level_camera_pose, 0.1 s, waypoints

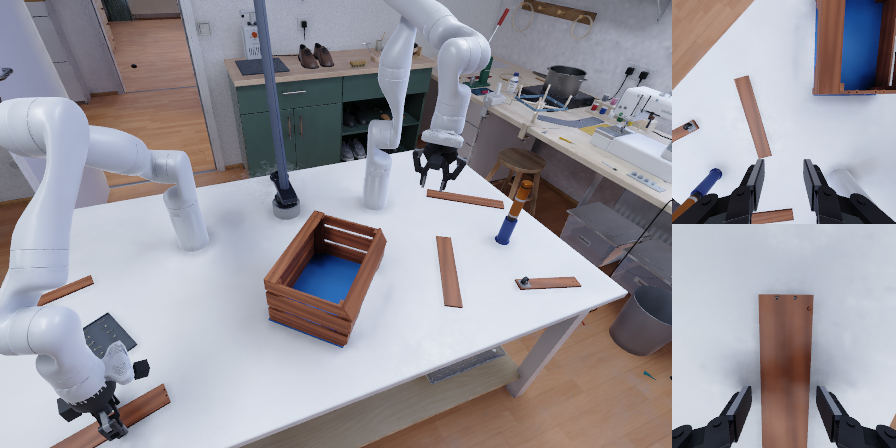R -437 782 301, 0 100 0, 61 0 -80, 66. L 272 506 786, 0 100 0, -93 0 38, 41. Camera 807, 2 64 77, 100 -3 0
R391696325500600500561500420066 L568626447500600500407500538041

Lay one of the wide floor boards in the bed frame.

R391695325500600499561500420026 L568626447500600499407500537041
